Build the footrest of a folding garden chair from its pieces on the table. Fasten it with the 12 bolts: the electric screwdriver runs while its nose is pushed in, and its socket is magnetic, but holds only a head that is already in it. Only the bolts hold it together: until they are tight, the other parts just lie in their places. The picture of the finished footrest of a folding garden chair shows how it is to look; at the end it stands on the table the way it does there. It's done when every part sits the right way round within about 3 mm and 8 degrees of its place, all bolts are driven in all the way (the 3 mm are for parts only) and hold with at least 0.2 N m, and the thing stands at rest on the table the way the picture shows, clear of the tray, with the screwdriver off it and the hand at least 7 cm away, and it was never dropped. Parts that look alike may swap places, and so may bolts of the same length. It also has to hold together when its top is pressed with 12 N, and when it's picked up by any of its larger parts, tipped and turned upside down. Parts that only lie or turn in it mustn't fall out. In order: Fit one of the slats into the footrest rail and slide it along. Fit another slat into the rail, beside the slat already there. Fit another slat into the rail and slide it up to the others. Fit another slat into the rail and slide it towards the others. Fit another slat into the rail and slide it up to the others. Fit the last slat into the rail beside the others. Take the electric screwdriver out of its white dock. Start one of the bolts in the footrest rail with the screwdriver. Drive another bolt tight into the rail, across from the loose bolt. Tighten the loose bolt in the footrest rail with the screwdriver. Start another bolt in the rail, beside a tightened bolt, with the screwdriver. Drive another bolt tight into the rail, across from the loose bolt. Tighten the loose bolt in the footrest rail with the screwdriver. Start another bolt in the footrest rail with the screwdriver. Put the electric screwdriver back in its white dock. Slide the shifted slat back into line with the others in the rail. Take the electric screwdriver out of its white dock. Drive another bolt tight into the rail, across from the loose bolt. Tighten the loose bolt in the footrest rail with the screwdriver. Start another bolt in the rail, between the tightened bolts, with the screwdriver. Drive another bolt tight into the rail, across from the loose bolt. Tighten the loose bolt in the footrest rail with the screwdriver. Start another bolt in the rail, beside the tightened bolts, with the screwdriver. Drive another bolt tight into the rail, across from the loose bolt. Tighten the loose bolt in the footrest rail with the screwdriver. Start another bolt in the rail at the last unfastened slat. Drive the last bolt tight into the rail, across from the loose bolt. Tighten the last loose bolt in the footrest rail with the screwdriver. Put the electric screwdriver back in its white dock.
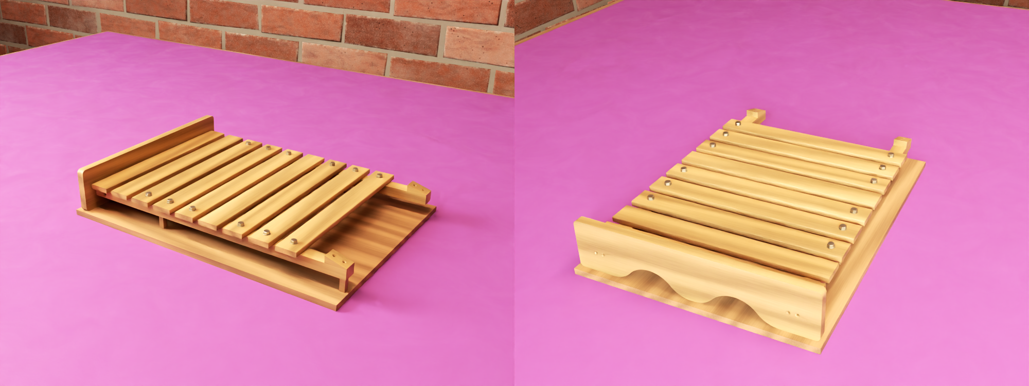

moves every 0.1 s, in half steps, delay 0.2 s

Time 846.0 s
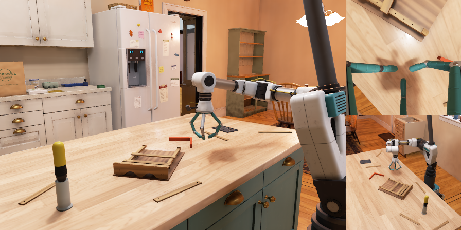C511 R533590549500600499525501597033t500477667i520512667m480512667e609532585

hold
R509498508 B500500500
hold
hold
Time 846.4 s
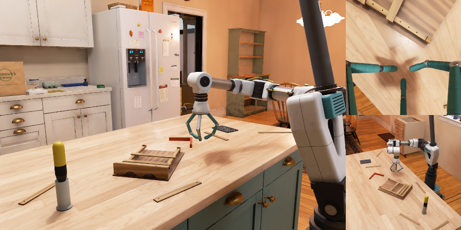C511 R531590547501600499524500597033t500477667i520512667m480512667e611532586

R492498488
hold
hold
hold
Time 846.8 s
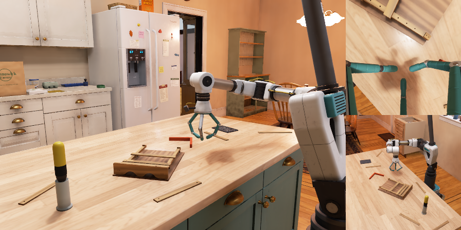C511 R532590547500600499524501597033t500477667i520512667m480512667e609532585

hold
hold
hold
hold
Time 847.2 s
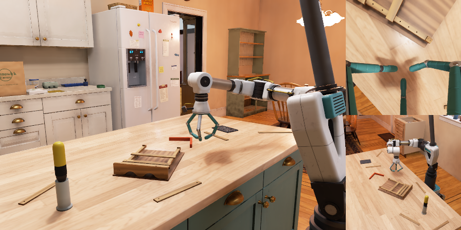C511 R531590547500600499524501597033t500477667i520512667m480512667e610532585

hold
hold
hold
hold
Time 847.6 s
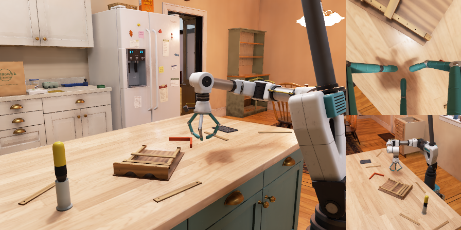C511 R531590547500600499524501597033t500477667i520512667m480512667e609532584

hold
hold
hold
hold
